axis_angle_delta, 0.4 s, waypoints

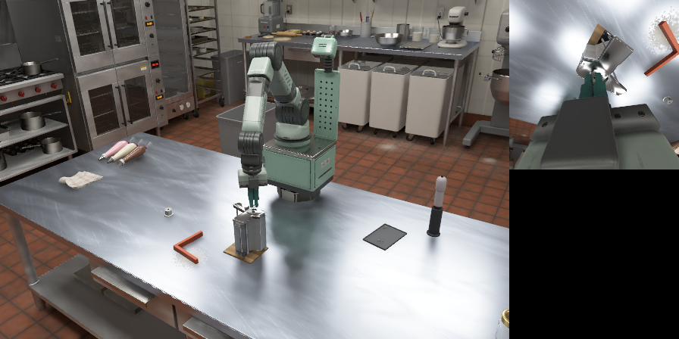R 465 96 198, 0 0 -100, 67 -74 0, 6. Camera 1507 891 947, -72 -54 -43, -59 81 -4

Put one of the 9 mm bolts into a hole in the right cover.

position: 0.2 0.6 0.0; rotation: 0.00 0.00 1.00 40.6; gripper: 0.0
